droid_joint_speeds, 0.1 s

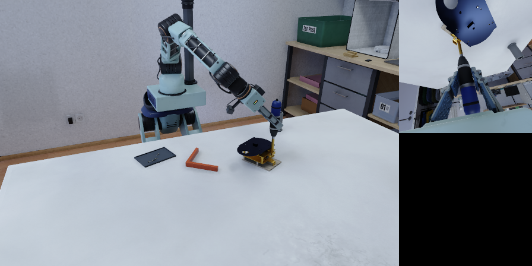R joints 17 51 33 71 23 57 -93, 656 219 186, 6 71 -70, -100 8 0, 34. Torso joints 278. Base. Camera 1581 -430 663, -85 32 -43, 36 93 -1

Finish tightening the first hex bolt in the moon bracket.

[-0.01, 0.03, -0.01, -0.01, -0.01, -0.02, -0.01, 0.85, 0.000, 0.000, 0.000, 0.00]
